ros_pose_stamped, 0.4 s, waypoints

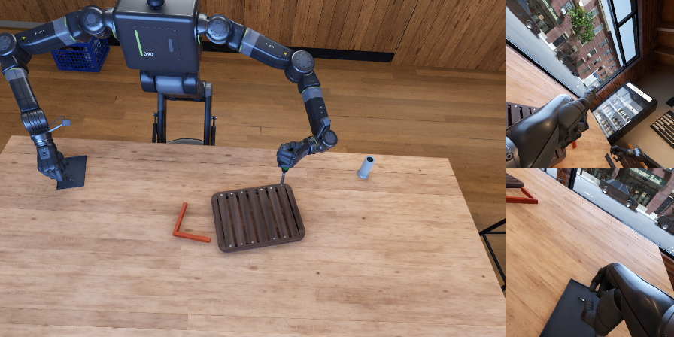R 453 -317 796, -4 20 -98, 98 20 0, 4, tips 17 33 106, 18 61 108, 6 44 74, -10 40 66, -21 39 59. L 443 425 996, -10 -99 7, -99 9 -13, 0, tips 65 -95 79, 22 -33 65, 5 -30 62, -11 -27 57, -27 -39 72. Base. Camera 1212 330 1881, -61 3 -79, -2 100 6
right_pose: {position: {x: 0.4529, y: -0.3169, z: 0.7964}, orientation: {x: -0.629, y: -0.771, z: -0.065, w: 0.081}}
right_gripper: {position: 0.0038}
right_thumb: {thumb_x: 0.0173, thumb_y: 0.0334, thumb_z: 0.1063}
right_index: {index_x: 0.0185, index_y: 0.0607, index_z: 0.1078}
right_middle: {middle_x: 0.0063, middle_y: 0.0437, middle_z: 0.0740}
right_ring: {ring_x: -0.0097, ring_y: 0.0404, ring_z: 0.0658}
right_little: {little_x: -0.0213, little_y: 0.0390, little_z: 0.0593}
left_pose: {position: {x: 0.4427, y: 0.4249, z: 0.9957}, orientation: {x: 0.422, y: -0.535, z: 0.524, w: 0.511}}
left_gripper: {position: 0.0000}
left_thumb: {thumb_x: 0.0650, thumb_y: -0.0947, thumb_z: 0.0793}
left_index: {index_x: 0.0219, index_y: -0.0331, index_z: 0.0648}
left_middle: {middle_x: 0.0054, middle_y: -0.0301, middle_z: 0.0620}
left_ring: {ring_x: -0.0110, ring_y: -0.0270, ring_z: 0.0566}
left_little: {little_x: -0.0274, little_y: -0.0386, little_z: 0.0722}
base: {forward: 0.0000, left: 0.0000, turn_left: 0.000}

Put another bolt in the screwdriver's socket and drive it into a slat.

right_pose: {position: {x: 0.4528, y: -0.3169, z: 0.7966}, orientation: {x: -0.628, y: -0.771, z: -0.066, w: 0.081}}
right_thumb: {thumb_x: 0.0173, thumb_y: 0.0335, thumb_z: 0.1063}
right_middle: {middle_x: 0.0063, middle_y: 0.0438, middle_z: 0.0739}
right_ring: {ring_x: -0.0097, ring_y: 0.0404, ring_z: 0.0659}
right_little: {little_x: -0.0212, little_y: 0.0390, little_z: 0.0593}
left_pose: {position: {x: 0.4423, y: 0.4250, z: 0.9927}, orientation: {x: 0.425, y: -0.537, z: 0.520, w: 0.510}}
left_thumb: {thumb_x: 0.0640, thumb_y: -0.0952, thumb_z: 0.0793}
left_index: {index_x: 0.0221, index_y: -0.0358, index_z: 0.0610}
left_middle: {middle_x: 0.0054, middle_y: -0.0343, middle_z: 0.0567}
left_ring: {ring_x: -0.0112, ring_y: -0.0291, ring_z: 0.0527}
left_little: {little_x: -0.0276, little_y: -0.0389, little_z: 0.0701}
base: {forward: 0.0000, left: 0.0001, turn_left: 0.000}
